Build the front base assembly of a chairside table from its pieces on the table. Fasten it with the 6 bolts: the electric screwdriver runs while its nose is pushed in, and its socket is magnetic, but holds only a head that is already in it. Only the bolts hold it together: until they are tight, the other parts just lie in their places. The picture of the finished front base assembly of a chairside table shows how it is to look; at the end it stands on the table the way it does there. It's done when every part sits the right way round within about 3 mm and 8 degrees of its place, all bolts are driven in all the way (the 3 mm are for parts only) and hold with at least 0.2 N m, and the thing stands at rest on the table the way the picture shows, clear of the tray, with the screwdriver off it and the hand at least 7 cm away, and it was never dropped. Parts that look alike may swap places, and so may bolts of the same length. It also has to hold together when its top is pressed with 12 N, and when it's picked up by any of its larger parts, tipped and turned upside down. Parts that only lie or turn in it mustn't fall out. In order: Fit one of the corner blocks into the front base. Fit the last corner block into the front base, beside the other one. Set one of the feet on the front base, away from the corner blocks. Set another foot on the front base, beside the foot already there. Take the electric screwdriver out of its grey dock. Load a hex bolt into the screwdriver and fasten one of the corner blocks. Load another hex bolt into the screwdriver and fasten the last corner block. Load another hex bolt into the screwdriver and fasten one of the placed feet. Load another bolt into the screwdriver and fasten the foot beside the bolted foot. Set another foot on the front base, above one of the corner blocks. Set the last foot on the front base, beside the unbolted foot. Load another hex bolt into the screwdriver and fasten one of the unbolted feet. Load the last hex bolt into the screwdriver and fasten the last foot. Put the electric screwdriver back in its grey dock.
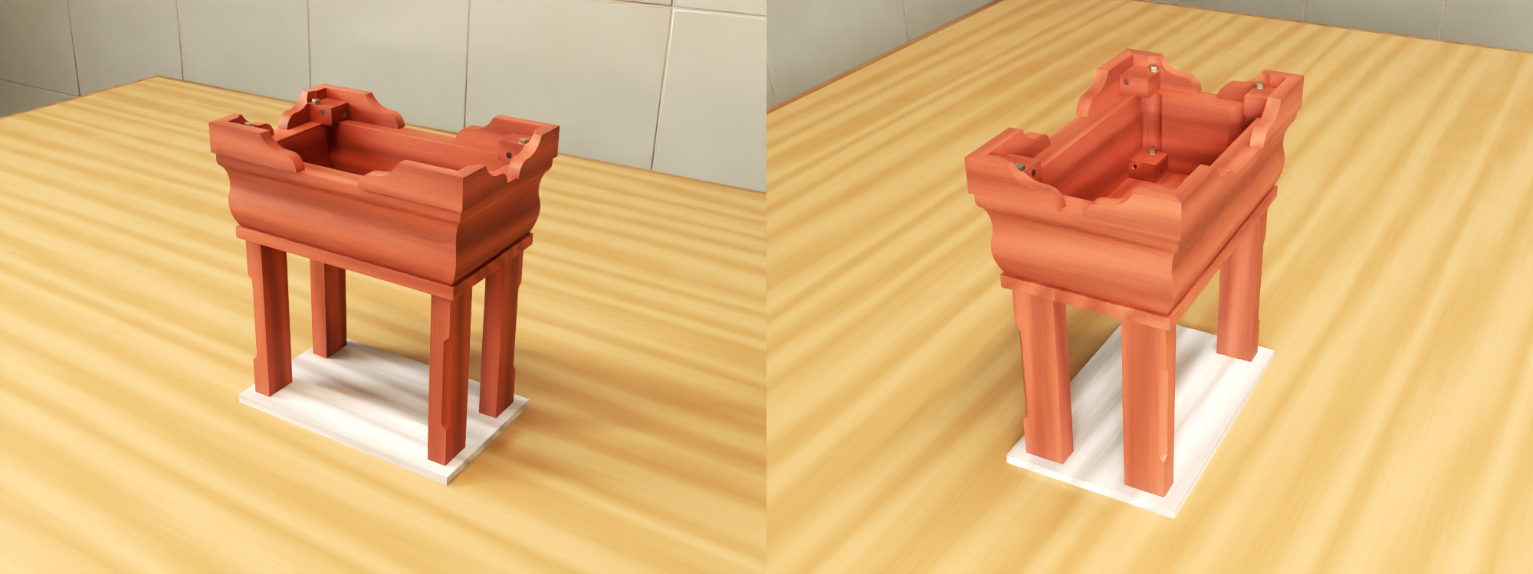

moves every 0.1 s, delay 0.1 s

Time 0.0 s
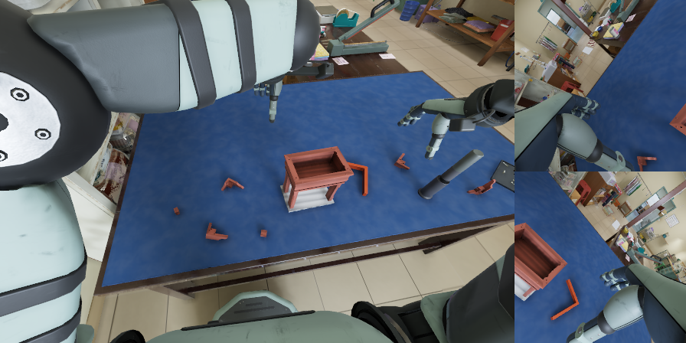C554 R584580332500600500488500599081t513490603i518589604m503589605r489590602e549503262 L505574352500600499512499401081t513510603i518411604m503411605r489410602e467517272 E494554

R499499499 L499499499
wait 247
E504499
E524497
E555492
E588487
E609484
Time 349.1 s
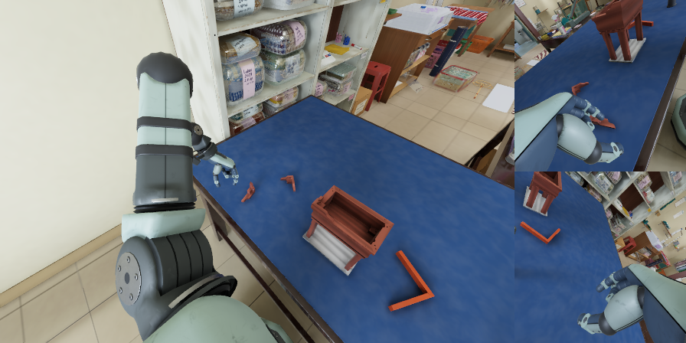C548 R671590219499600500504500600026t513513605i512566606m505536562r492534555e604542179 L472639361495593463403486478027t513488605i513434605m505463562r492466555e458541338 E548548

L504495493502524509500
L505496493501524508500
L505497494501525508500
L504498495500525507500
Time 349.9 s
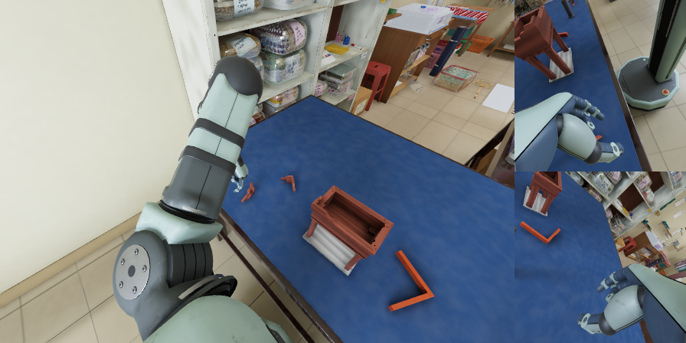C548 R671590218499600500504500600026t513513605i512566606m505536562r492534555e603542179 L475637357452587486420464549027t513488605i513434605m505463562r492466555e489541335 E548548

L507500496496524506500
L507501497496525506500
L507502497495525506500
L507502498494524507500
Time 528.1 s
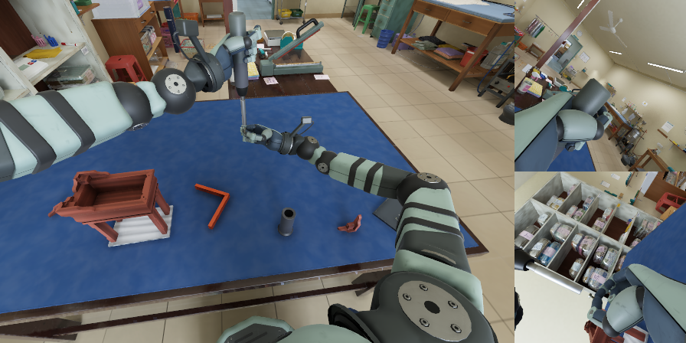C548 R489584359430458442432512573000t514533590i516544591m505537556r492535550e588591316 L503533361598489517518507402000t530445585i516470559m505470559r492474554e429530267 E477548

R500495499 Lr500489490
R499494498 Lt499496498m500491487
R499495498
R500496498
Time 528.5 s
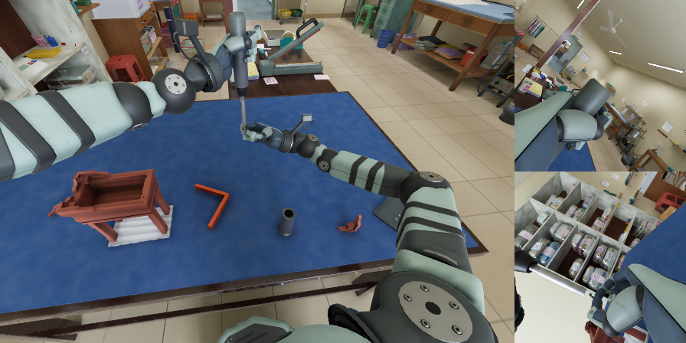C548 R489583359430458442433513573000t514533590i516544591m505537556r492535550e588590316 L503533361598489517518507402000t530445585i516470559m505470559r493474554e428530267 E477548

R500496498
hold
R499497499
Lr499489490
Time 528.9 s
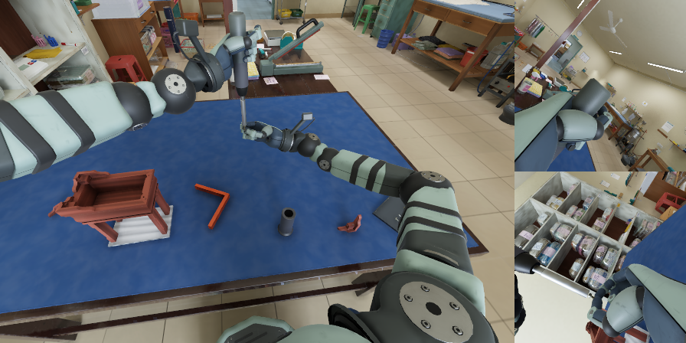C548 R489582359430458442433512573000t514533590i516544591m505537556r492535550e588589315 L503533361598489517518507402000t530445586i516470559m505470559r493474554e428530267 E477548

R499498498501500499500
R499498497502500498500
R500498498503500498500
R500498498505500497500t501502499
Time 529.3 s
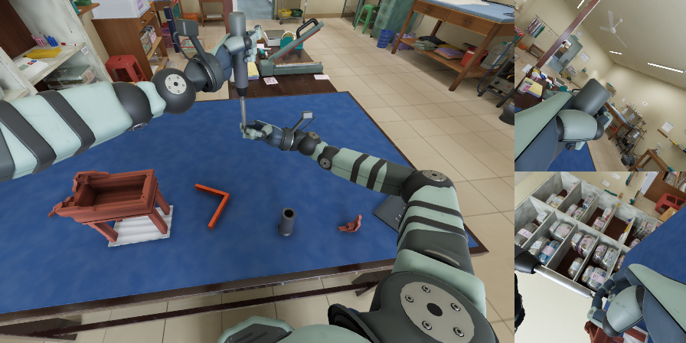C548 R489581359429460441433512573000t514533590i516544591m505537556r492535550e588589316 L503533361598489517518507402000t530445586i516470559m505470559r493474554e428530267 E477548

R500498499507500495500
R500498499507499495500
R500498500507495496500i500498499 Li502493486
R499498500506491496500
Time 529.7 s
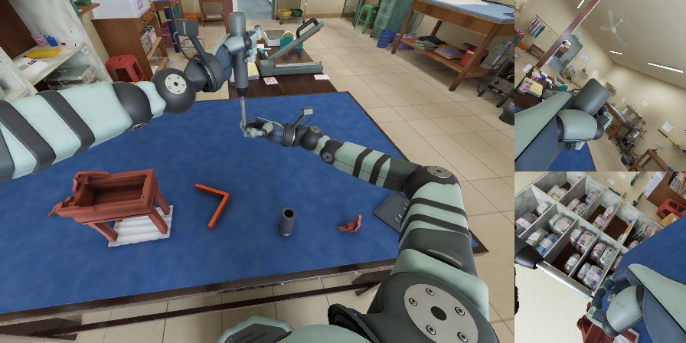C548 R489581359428471437432509573000t515533590i516544591m505537556r492535550e589586316 L503533361598489517518507402000t530445586i516470559m505470559r493474554e428530267 E477548

R499499499504497497500 Lr498489490
R500499498502507499500
R501498497500513500500 Lm499491487
R501498497500513500500
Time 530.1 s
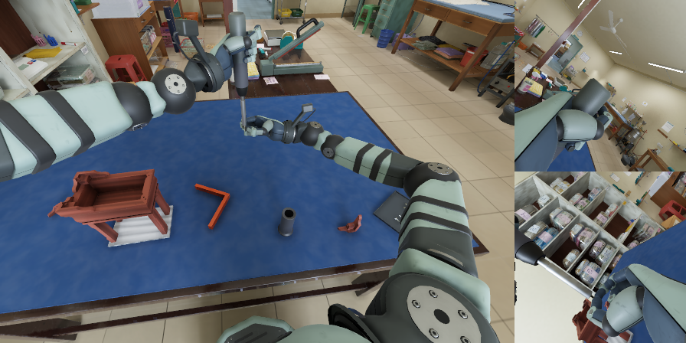C548 R489581359426476437434508574000t515533590i516544591m505537556r492535550e588584316 L503533361598489517518507402000t530445586i517470559m505470559r492474554e429530267 E477548

R500499498500505500500
R499499499500496500500
R498500500500494500500 Lm500491487
R499501499500496500500
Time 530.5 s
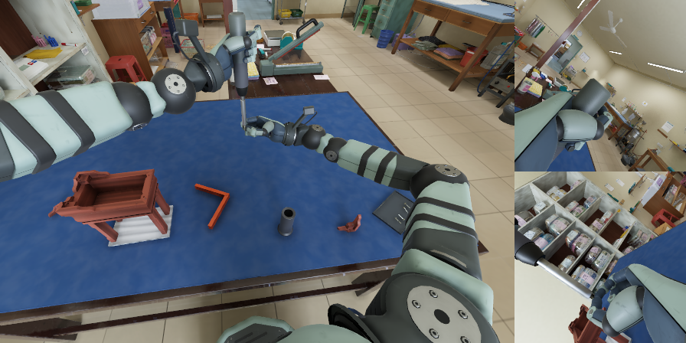C548 R489581359424476440437508577000t515533590i516544592m505537556r492535550e590583315 L503533361598489517518507402000t530445586i517470559m504470559r492474554e428530267 E477548

R500502498 Lm501491487r500489490
R500503497 Lt498495497i501493486
R500505498
R500506499
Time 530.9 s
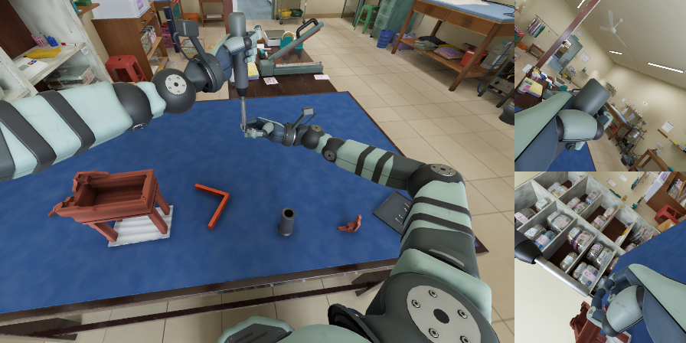C548 R489583359425476438435508575000t515533590i516544592m505537556r492535550e589584316 L503533361598489517518507402000t530445586i517470559m505470559r493474554e428530267 E477548

R499506499
R499505498
hold
R500500498
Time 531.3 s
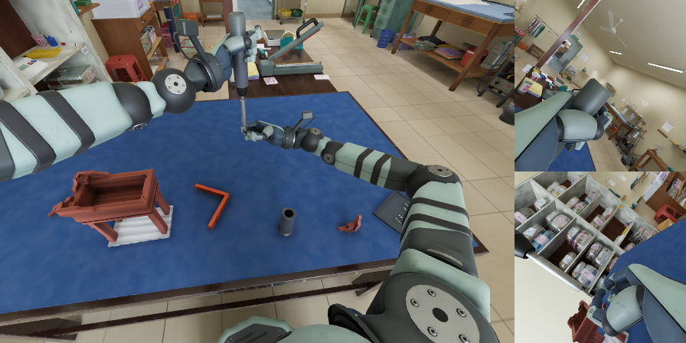C548 R489585359425476438435508576000t515534590i516543591m505537556r492535550e589585316 L503533361598489517518507402000t530445586i516470559m505470559r493474554e429530267 E477548

hold
hold
Re487472511
Le502501502
Lr499489490
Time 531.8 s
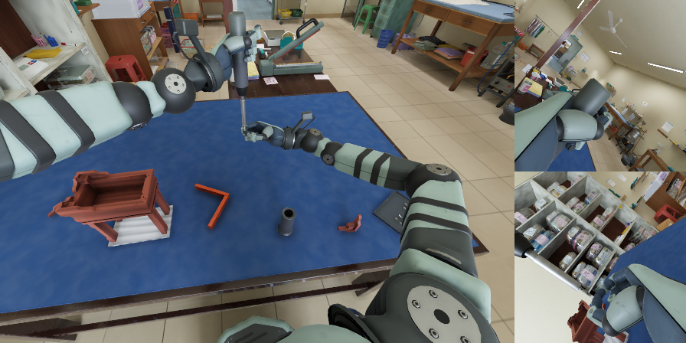C548 R489586359425475438435508575000t515534590i516543591m505537556r492535550e588582317 L503532361598489517518507402000t530445586i516470559m505470559r493474554e428530267 E477548

hold
R500502498
hold
hold
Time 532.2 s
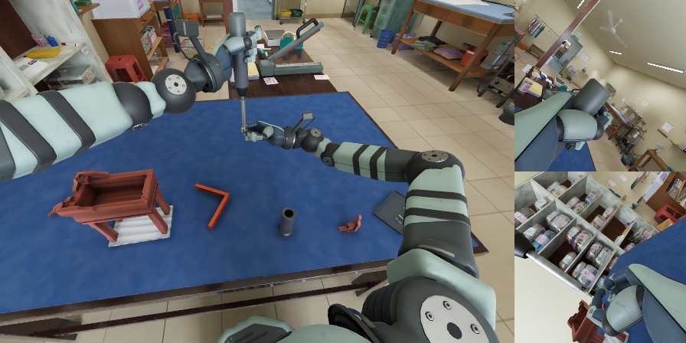C548 R490586359425476438435508576000t515534590i516543591m505537556r492535550e586577318 L503533361598489517518507402000t530445586i516470559m505470559r493474554e429530267 E477548

hold
hold
hold
Lr498489490
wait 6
Lr500489490
hold
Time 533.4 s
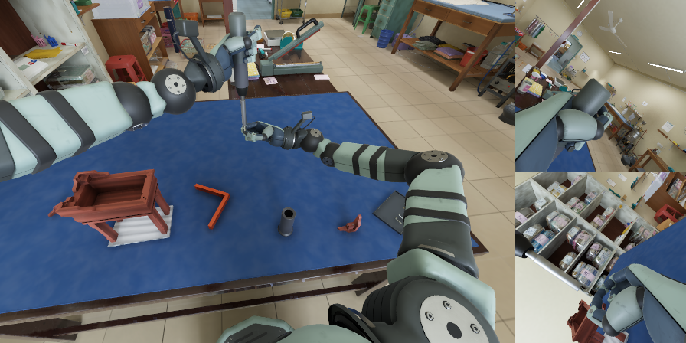C548 R490586359425476438435508575000t515534590i516543591m505537556r492535550e586577318 L503533361598489517518507402000t530445586i516470559m505470559r492474554e429530267 E477548

hold
Li502493485
hold
hold
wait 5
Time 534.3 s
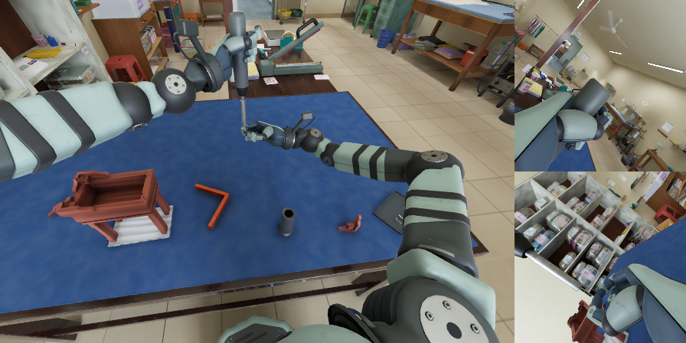C548 R490586359425476438435508575000t515534590i516543591m505537556r492535550e586577318 L503533361598489517518507402000t530445586i517470559m505470559r493474554e429530267 E477548

hold
hold
Lm500492486
Lt499496497
hold
Lr498489490
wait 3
Li501493486
hold
Lr499489491
hold
hold
Lr500489490
hold
Lm500491487
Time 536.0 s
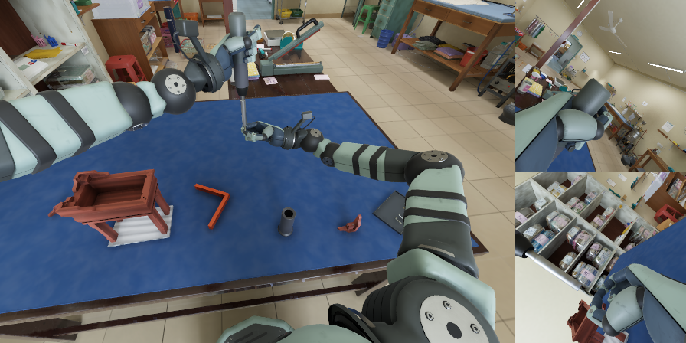C548 R490586359425476438435508575000t515534590i516543591m505537556r492535550e586577318 L503533361598489517518507402000t530445585i516470559m505470559r492473554e429530267 E477548

hold
hold
Lt498496498
Li502493486
hold
Lr499489490
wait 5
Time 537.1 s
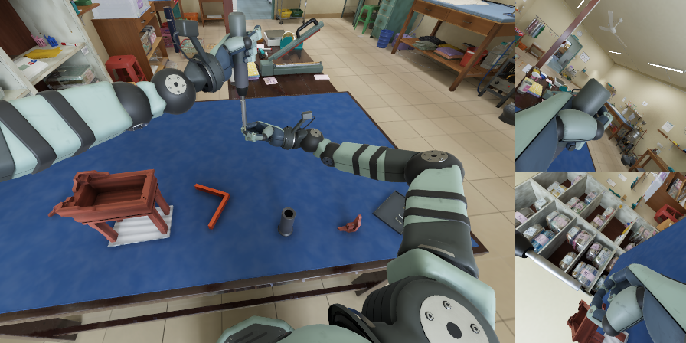C548 R490586359425476438435508575000t515534590i516543591m505537556r492535550e586577318 L503533361598489517518507402000t530445586i517470559m504470559r493473554e429530267 E477548

hold
hold
Li501493486
hold
Lt499495497
hold
Lr498489490
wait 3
R500500498 L499497498
R503502501 L498493497
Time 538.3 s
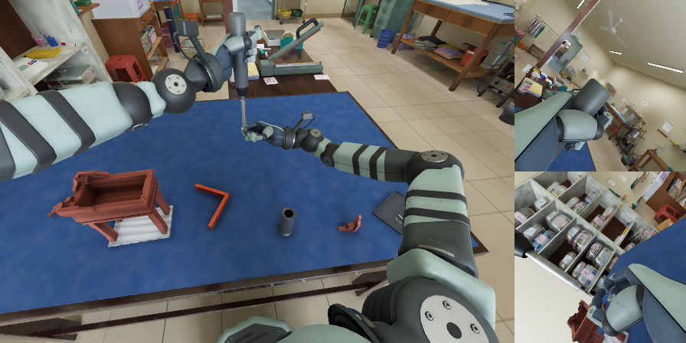C548 R490586359425476438435508575000t515534590i516543591m505537556r492535550e586577318 L503533361598489517518507402000t530445586i516470559m504470559r492473554e429530267 E477548

R508506503 L495488496
R511509505500500499500 L489484493r500489490
R511511505499499497500 L482482489
R502511497496497494500 L474483485i502493486
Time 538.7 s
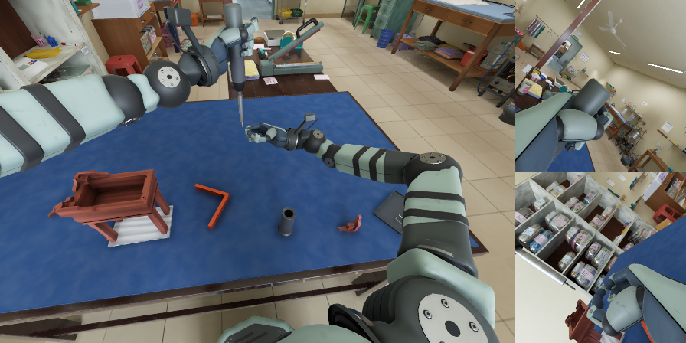C548 R493589361425476438435509575000t515534590i516543591m505537556r492535550e586579318 L501528360598489517518507402000t530445586i516470559m504470559r492473554e427528265 E477548

R493510489493495490500 L468485481
R487506484492494488500 L463490479
R485505481492493487500 L461494477
R483505480492493487500 L461499478m501491487
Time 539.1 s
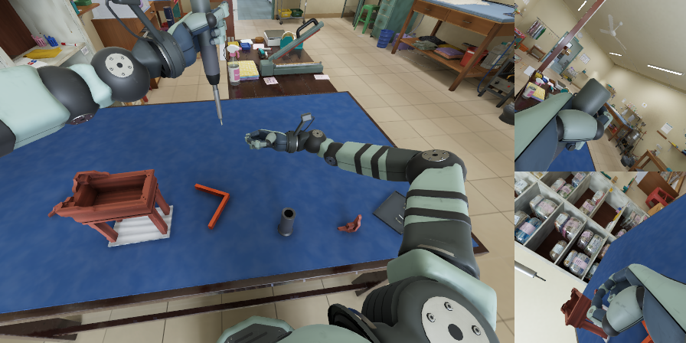C548 R491593358426480435432524570000t515534590i516543591m505537556r492535550e586576318 L487523353598489517518507402000t530445585i517470559m504470559r493473554e418524256 E477548

R482505480491494486500 L461502478
R482505480491494486500 L460505478
R482505479492493486500e489489505 L461508477r499489489
R480505478492493486500 L462511478499501501500
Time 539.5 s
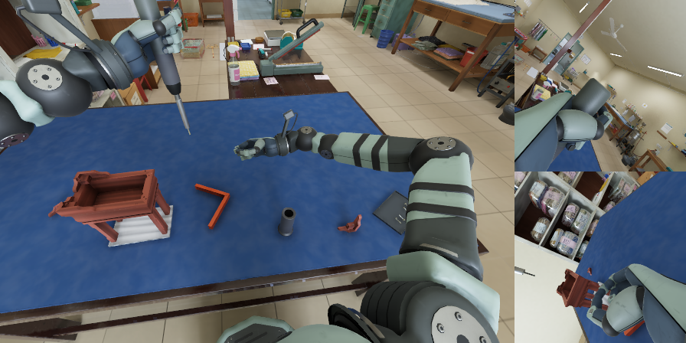C548 R484596350430486430433547558000t515534590i516543591m505537556r492535550e584569319 L470524344598489517518507402000t530445585i517470559m505470559r493473554e406525245 E477548

R479504478491494487500 L463513480
R479503478491494487500 L464516480i501493486
R479504478492493486500 L465520480t498495498
R479504478492493486500 L466523481m500491487
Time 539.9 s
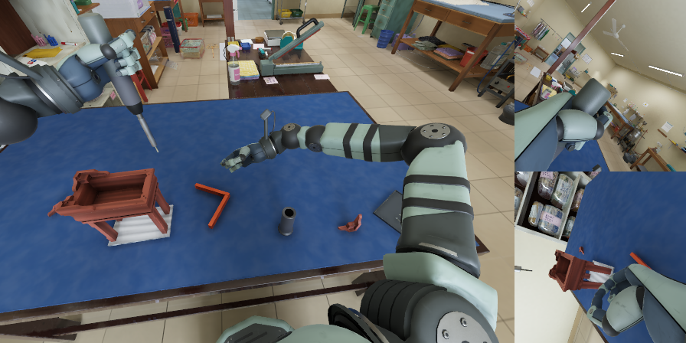C548 R475598340435490425440567544000t515534590i516543591m505537556r492535550e578563322 L454530335598489517518506402000t530445585i517470559m505470558r493474554e396530235 E477548

R478505478491493487500 L469524483
R477505477491493487500 L474525485t498495497r498489490
R477505477491494487500 L481526488
R476505477492494487500 L489526492
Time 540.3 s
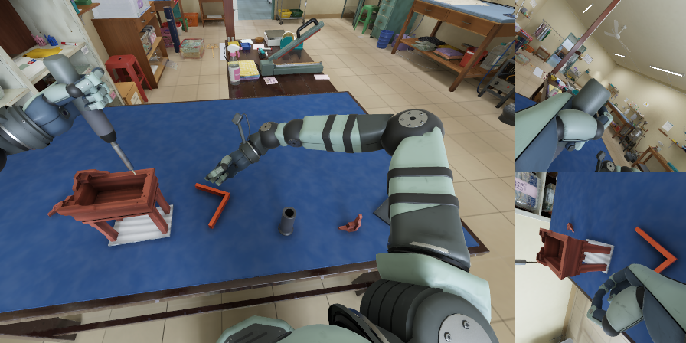C548 R466600331441493419452583528000t515534590i516543591m505537556r492535550e567558325 L440541328598489517518506402000t530445586i516470559m505470558r492474554e389537228 E477548

R475507477492493486500 L495525495
R474507477491493486500 L499523497t498495496m500491487
R473507477491494487500 L501520499
R473509479493495489500 L502516500
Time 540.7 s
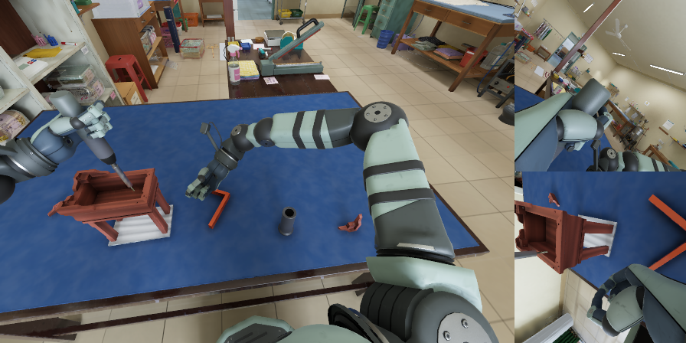C548 R455603321448493415469594512000t515534590i516543591m505537556r492535550e551557327 L437552325598489517517506402000t530445586i516470559m505470558r492474554e386542227 E477548

R475510482495496492500 L503513499
R481510487497498495500 L502511499r499489491
R488508493498499498500 L502507499
R495504497 L502503499i502493486r500489491
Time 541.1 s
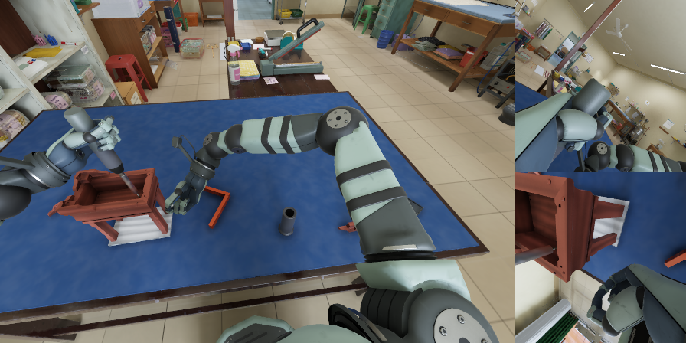C548 R444608313453493412481598502000t515534590i516543591m505537556r492535550e537559327 L437559326598489516517506402000t530445585i516470559m505470558r492474554e385545230 E477548

hold
R501498499 Lt499496498
Lr499489490
hold
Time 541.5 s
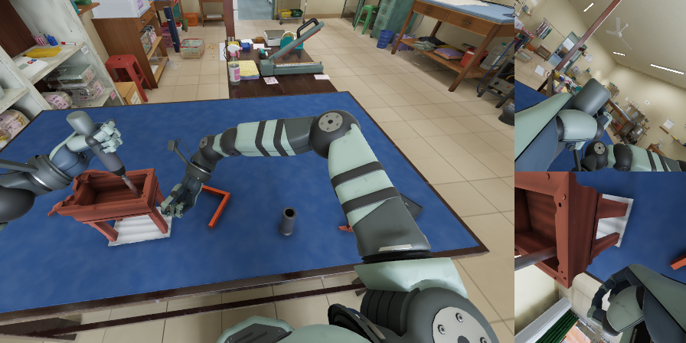C548 R442609312453492412482598501000t515534590i516543591m505537556r492535550e535561327 L437560326598489516517506402000t530445585i517470559m505470558r493473554e385545230 E477548

hold
hold
hold
hold
hold
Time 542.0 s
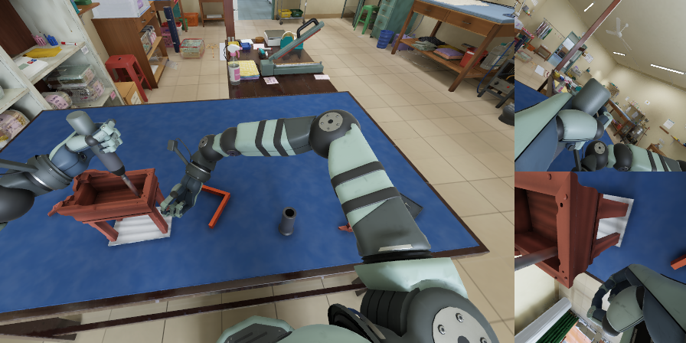C548 R442609312453492412482598501000t515534590i516543591m505537556r492535550e535560327 L437560326598489516517506402000t530445586i517470559m505470558r493473554e385545230 E477548

Lm499491487
hold
hold
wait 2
Lm500491487
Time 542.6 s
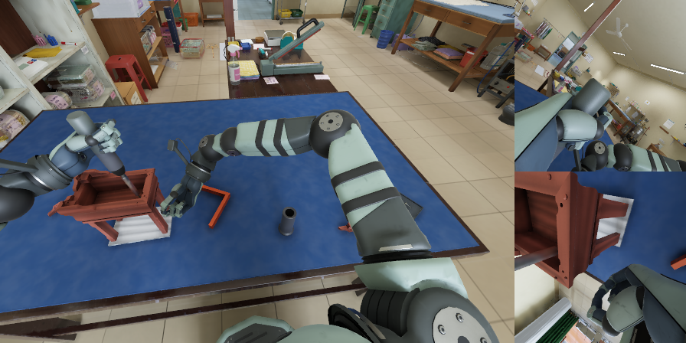C548 R442609312453492412482598501000t515534590i516543591m505537556r492535550e535560327 L437560326598489516517506402000t530445586i517470559m504470558r493473554e385545230 E477548

hold
hold
Lm501491487
Lr498489490
hold
hold
hold
Li501493486r499489490
Lt498496497
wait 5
Lr500489490
hold
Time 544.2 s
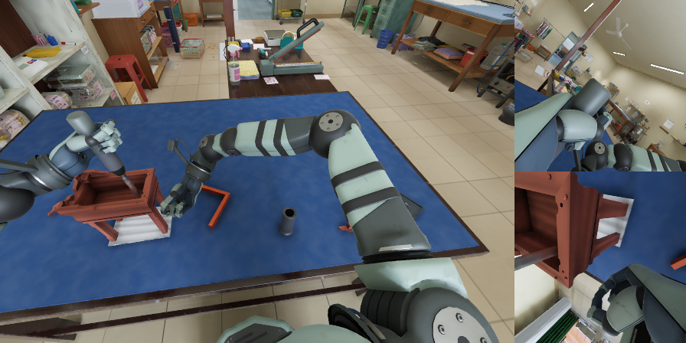C548 R442609312453492412482598501000t515534590i516543591m505537556r492535550e535560327 L437560326598489516517506402000t530445585i516470559m505470558r492473554e385545230 E477548

Lt499497498i502493486
L504499498
L506500497
L507501497
L507501498m500491487r499489490
